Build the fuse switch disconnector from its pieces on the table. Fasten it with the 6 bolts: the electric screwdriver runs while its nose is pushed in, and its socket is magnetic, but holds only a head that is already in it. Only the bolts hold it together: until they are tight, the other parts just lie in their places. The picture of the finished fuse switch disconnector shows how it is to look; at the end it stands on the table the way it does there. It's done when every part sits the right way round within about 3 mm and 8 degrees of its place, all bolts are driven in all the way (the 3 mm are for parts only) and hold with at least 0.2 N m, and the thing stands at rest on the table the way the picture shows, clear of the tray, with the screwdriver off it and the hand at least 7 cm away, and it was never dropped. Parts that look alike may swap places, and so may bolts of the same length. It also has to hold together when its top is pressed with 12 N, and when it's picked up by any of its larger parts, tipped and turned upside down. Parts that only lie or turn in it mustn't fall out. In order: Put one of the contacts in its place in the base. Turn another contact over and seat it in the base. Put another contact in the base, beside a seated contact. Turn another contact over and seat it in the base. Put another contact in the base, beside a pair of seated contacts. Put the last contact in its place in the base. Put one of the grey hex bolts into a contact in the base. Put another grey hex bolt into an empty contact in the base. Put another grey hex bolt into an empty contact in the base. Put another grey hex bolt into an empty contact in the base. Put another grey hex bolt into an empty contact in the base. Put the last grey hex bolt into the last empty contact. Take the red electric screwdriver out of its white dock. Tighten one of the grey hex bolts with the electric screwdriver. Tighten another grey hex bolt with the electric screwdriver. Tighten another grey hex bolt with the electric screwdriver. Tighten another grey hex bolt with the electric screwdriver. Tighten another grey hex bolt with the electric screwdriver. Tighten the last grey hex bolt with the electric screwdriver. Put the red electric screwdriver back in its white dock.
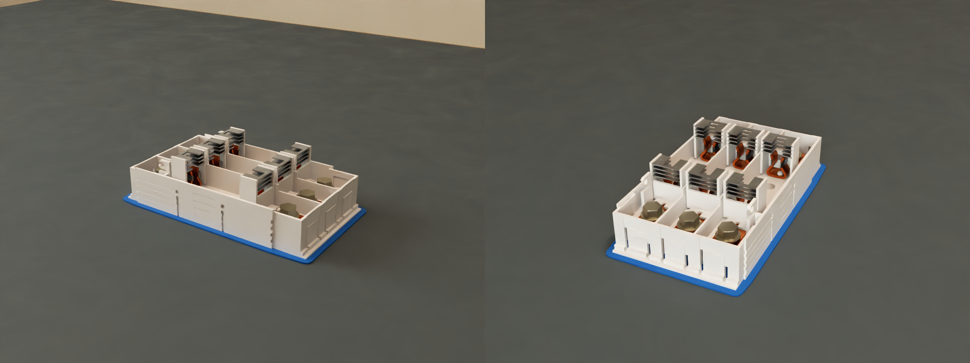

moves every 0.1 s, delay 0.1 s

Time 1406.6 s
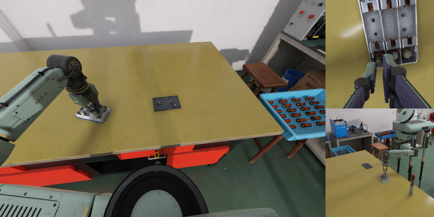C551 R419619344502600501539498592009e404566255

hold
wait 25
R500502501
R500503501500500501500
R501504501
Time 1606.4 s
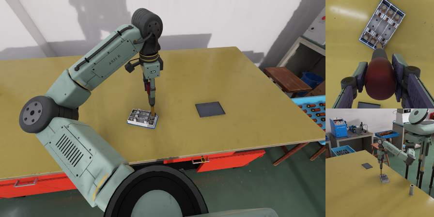C551 R485592354497600501467498594036e421566301

R502477491500495499500e498464486
R501487488500492500500e497468483
R500497489500493501500e497477485
R500500493500496500500
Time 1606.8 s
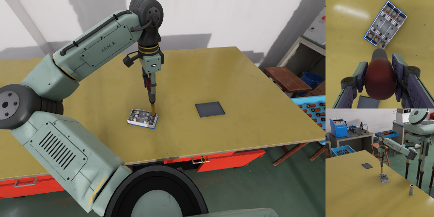C551 R485586350498600501460498592036e420553295

hold
hold
hold
hold
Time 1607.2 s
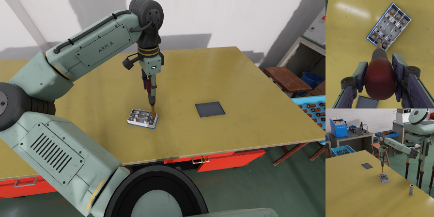C551 R485586349498600501458499591036e419553295

R500499500500500501500
hold
hold
hold
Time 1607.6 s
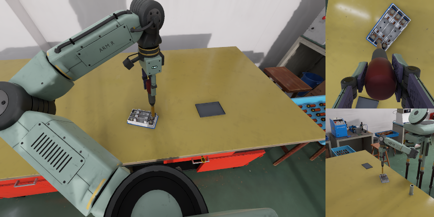C551 R485586349497600501458498591036e420552295

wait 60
R498500499e498495496
R496502499e497492492
R495503498e497492490
R495505498e497493490
R497505499
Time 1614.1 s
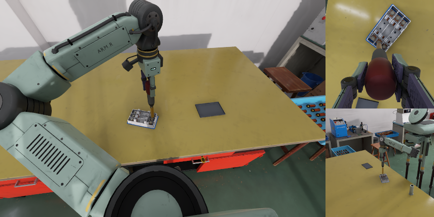C551 R484587349497600501458498591036e419550293

R499503499
hold
R499500500
hold
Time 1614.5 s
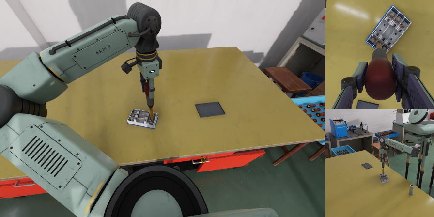C551 R483589348497600501458498591036e418550291

R500499500
hold
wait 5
R500501500
R500502500
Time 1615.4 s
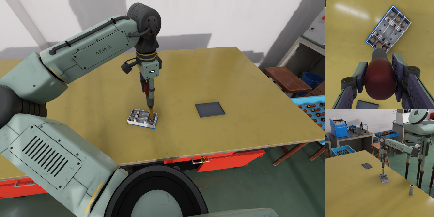C551 R483589348497600501458498591036e418550291

R500502500
R500501500
R500501499
R500502500
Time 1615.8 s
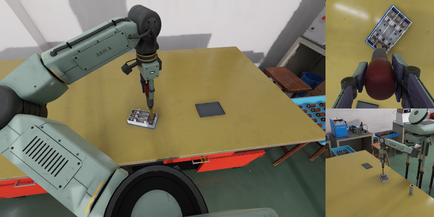C551 R483590348497600501458498591036e418551291

R500502500
R500502500
R500499500
R500498500
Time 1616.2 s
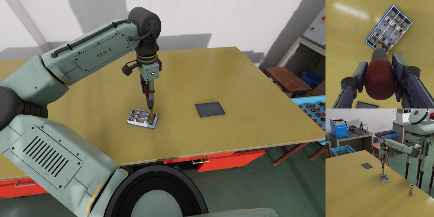C551 R483591349497600501458498591036e418551291

hold
hold
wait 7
R500501499
R500504499
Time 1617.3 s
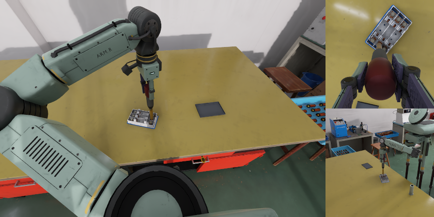C551 R483591348497600501458498591036e418551291

R499505499
R499506499
hold
hold
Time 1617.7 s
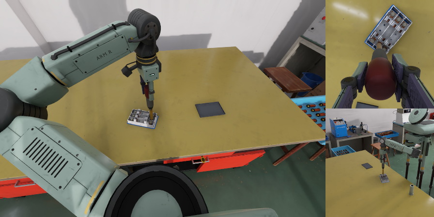C551 R483592348497600502458497591036e417552291

hold
R501504500
hold
R500505500
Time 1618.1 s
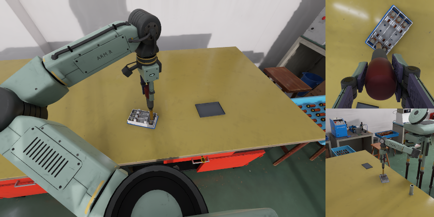C551 R483592348497600501458498591036e417552291

hold
hold
hold
R500504500
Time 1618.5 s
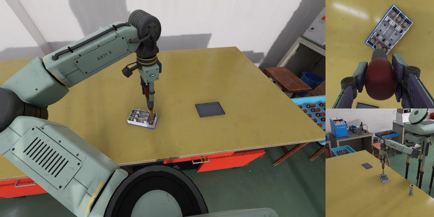C551 R483593348497600501458498591036e417552291

hold
R500504500
R500504500
hold
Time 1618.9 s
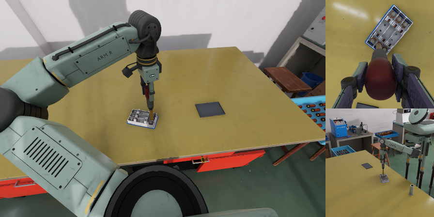C551 R483593348497600501458498591036e417552291

R499504500
R499504500
hold
R500504500
